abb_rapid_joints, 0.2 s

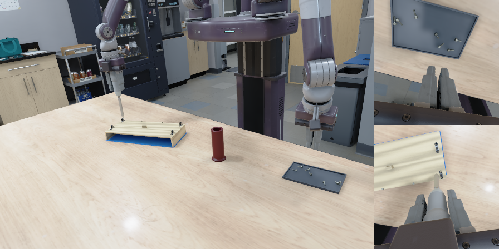R joints 11 35 51 59 1 34 -37, 491 -265 201, 1 1 -100, 43 -90 -1, 35. L joints 48 76 6 79 -10 33 154, 307 490 91, -23 -10 -97, 22 -97 5, 8. Torso joints 861. Base. Camera 1031 804 487, -59 -70 -39, -73 67 -10
T_ROB_R: MoveAbsJ [10.5,35.3,51.3,58.8,1.1,34.0,-36.8], vmax, fine, tool0;
T_ROB_R: g_MoveTo 35.4;
T_ROB_L: MoveAbsJ [47.7,75.7,5.8,78.9,-10.0,33.1,153.9], vmax, fine, tool0;
T_ROB_L: g_MoveTo 8.1;
Set_torso [860.5];
Set_base [0.0,0.0,0.0];

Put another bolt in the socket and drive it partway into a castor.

T_ROB_R: MoveAbsJ [10.5,35.2,51.3,58.9,1.1,34.1,-36.8], vmax, fine, tool0;
T_ROB_R: g_MoveTo 0.0;
T_ROB_L: MoveAbsJ [48.0,75.1,6.0,79.5,-8.0,32.9,136.0], vmax, fine, tool0;
T_ROB_L: g_MoveTo 8.5;
Set_base [0.0,0.1,0.0];
